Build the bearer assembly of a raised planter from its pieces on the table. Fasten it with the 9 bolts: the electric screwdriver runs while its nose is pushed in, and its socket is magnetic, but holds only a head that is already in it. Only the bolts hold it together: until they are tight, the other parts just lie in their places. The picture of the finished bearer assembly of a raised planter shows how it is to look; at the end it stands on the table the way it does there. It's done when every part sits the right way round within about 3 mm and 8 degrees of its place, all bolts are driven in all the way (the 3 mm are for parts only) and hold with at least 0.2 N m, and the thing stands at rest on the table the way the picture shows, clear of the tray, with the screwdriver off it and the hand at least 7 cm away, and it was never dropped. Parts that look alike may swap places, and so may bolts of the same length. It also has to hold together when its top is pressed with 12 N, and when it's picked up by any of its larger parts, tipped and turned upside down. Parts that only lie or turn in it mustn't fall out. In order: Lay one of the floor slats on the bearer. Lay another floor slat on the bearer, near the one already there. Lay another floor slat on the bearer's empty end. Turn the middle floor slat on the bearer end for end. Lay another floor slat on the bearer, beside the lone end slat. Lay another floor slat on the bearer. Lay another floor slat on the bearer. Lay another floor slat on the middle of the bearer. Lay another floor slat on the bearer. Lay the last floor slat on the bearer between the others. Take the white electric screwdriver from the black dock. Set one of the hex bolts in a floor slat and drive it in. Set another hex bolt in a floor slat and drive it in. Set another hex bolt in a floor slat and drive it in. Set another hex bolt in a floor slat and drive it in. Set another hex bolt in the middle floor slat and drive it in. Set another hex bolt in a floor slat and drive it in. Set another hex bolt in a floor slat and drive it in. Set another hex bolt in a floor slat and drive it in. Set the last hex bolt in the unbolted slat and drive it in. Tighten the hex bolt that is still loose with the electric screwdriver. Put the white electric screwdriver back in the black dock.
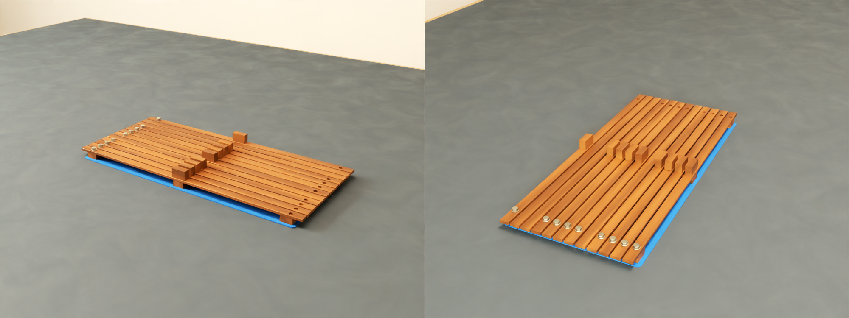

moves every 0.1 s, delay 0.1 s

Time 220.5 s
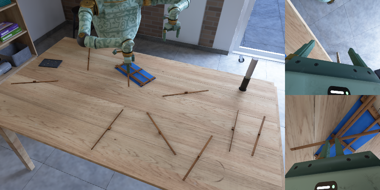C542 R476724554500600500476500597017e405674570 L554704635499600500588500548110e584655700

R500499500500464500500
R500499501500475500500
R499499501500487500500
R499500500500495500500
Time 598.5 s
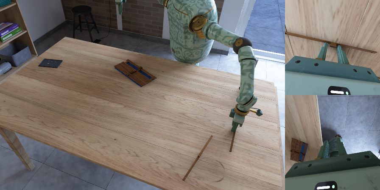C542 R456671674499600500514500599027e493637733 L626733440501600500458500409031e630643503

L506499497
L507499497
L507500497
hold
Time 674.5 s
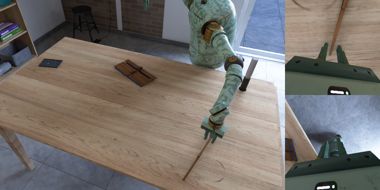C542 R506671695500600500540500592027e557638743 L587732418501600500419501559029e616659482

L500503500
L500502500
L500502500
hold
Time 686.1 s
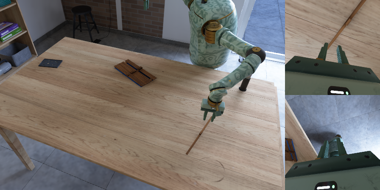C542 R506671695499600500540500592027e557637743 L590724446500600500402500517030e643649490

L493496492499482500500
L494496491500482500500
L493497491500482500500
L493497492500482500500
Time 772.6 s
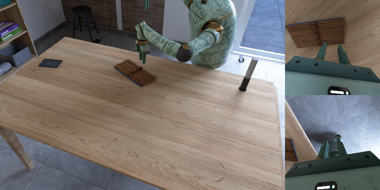C542 R506671695500600500540500592027e557637743 L502693545500600502535502406035e559652499

L515461468499514500500
L515461468500514499503
L515461468500515499500
L515461467499515499500e520477491
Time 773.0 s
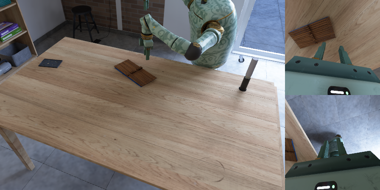C542 R506671695500600500540500592027e557637743 L509675530500600502511502401042e568644494

L516464465499515499500e524474492
L517468462500516500505e526477491
Re500501500 L519473458500516500500e528481491
L520482456499516499500e530484492
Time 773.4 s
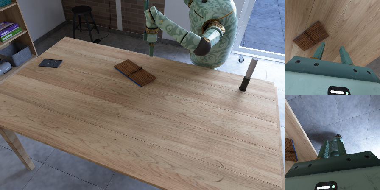C542 R507671695499600500540500592027e558636743 L517661514500600502488501401047e579635490

Re499504500 L519489454499516499500e531488493
L520493453500516500505e529495493
L523498452500515500500
L523505452499514500500
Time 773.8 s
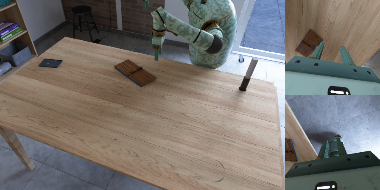C542 R506672695500600500540500592027e557638743 L524658496500600502468502405052e590633487

L521508452499514500500
L520508453499515500505
L521508453499515500500
L521508454499514500500
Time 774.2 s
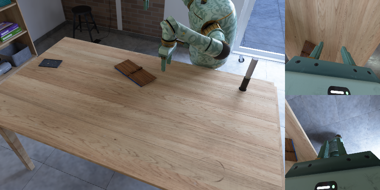C542 R506671695500600500540500592027e557637743 L533662476500600502448502415057e597641484

L519508457499512500500
L516507463499510499500
L512504473499508499500
L508502483499505500505
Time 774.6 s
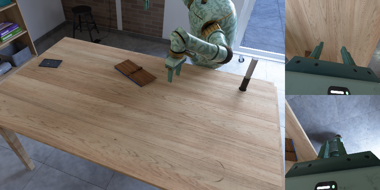C542 R506671695500600500540500592027e557638743 L541665459501600502434502425057e599644483

L504500492
L501500497499501500497
hold
hold
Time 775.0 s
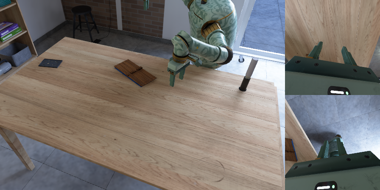C542 R506671695500600500540500592027e557637743 L542666456501600501431501427060e600644483

hold
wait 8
B500499502
B502495508
B504490516
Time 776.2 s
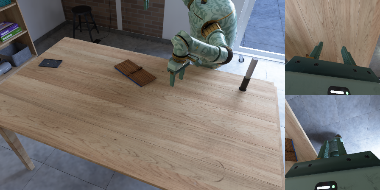C542 R506671695500600500540500592027e556637743 L542666456501600501432501427060e601644483

B506486525
B508481534
B510476543
B513471551
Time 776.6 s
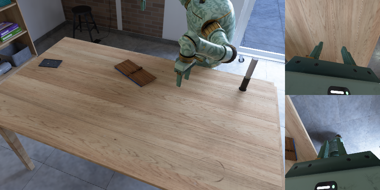C542 R495671690499600500530500595027e541637742 L556666456501600501439501421060e610644489

B515467557
B516464564
B517461570
B519459574
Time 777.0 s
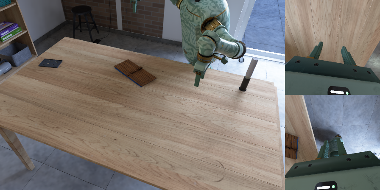C542 R477671678499600500512500599027e512637738 L580666459500600501455501411060e627644501

B521456577
B521455580
B522454583
B522453584
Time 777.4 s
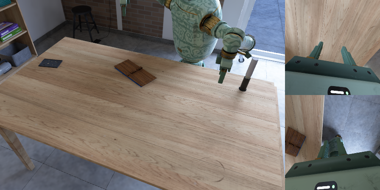C542 R459672660500600500491500600027e477637724 L605665467500600501474501403060e645644521

B522453584
B522454582
B521455580
B520457577
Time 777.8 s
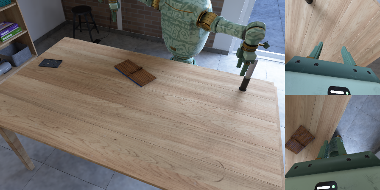C542 R442671632500600500464500593027e446637701 L636665487500600501502501400060e658644546

B519459573
B518461568
B516464562
B514468556
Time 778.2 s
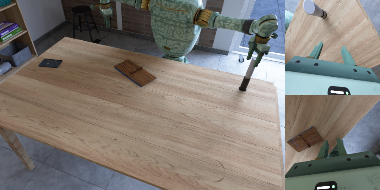C542 R436671611500600500448500585027e424637678 L652665504500600501520501402060e664644569

B512473549
B510477541
B508481532
B506486524
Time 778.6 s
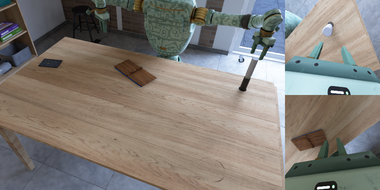C542 R433671594500600500436500577027e414637661 L663666519499600501534501406060e665644583

B503492515
B501497507
hold
hold
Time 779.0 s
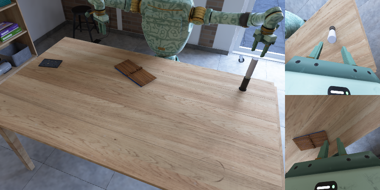C542 R433671590499600500433500575027e412637657 L666666523499600501537501407060e665644586

hold
hold
hold
hold
hold
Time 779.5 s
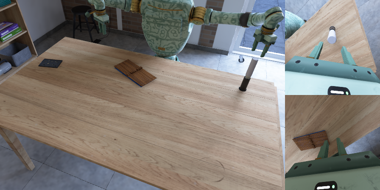C542 R433671591499600500434500575027e412637657 L665665522500600501537501407060e665644586

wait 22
L501503501
L502510502
L502519503500499500500
L503528504
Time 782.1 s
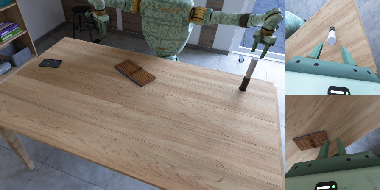C542 R433671591500600500434500575027e412637657 L666670523500600501537501407060e666647587

L503533504
L502534502
L500533501
L499531501
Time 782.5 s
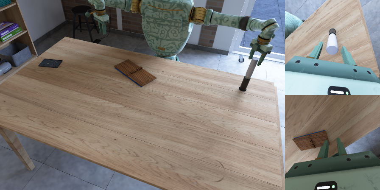C542 R433671591500600500434500575027e412637657 L667684524500600501538501407060e669653592

L500526501
L500520501499499500500
L500512501
L500505501
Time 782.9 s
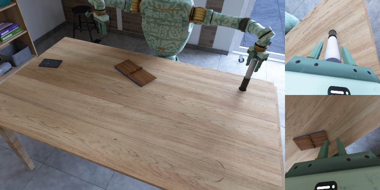C542 R433671591499600500434500575027e412637657 L666693524500600500538500408060e670656594

hold
hold
L500499500500500500460
L500499500500500500460
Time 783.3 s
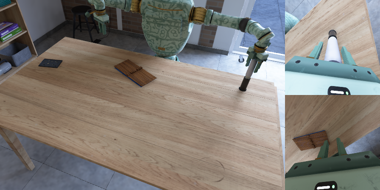C542 R433671591499600500434500575027e412637657 L666694524500600500538500408036e670656594

L500499500500500500460
L500499500500500500490
L501499500500500500490
L501499501500500500490
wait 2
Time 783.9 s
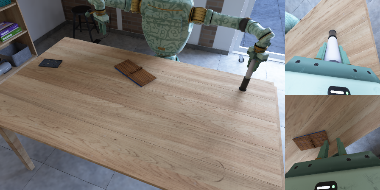C542 R433671591499600500434500575027e412637657 L666694524500600501538501408036e670656594

L500500500
hold
hold
hold
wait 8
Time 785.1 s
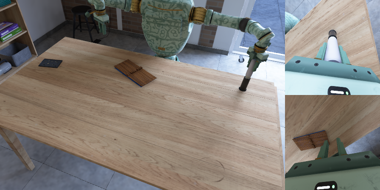C542 R433671591500600500434500575027e412637657 L666694524500600501538501408036e670656594

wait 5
L500494501
L500486501
L500474500
L499464500
L499461500
